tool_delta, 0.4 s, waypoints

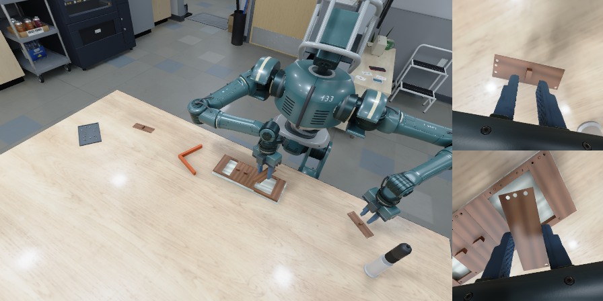R 227 761 627, 10 99 -12, 67 -16 -72, 38. L 619 797 465, 0 100 0, 38 0 -93, 24. Base. Camera 1612, 6 71 70, 100 -9 0

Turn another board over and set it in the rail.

R509490527524496463496 L500500500500500500500 B500500500
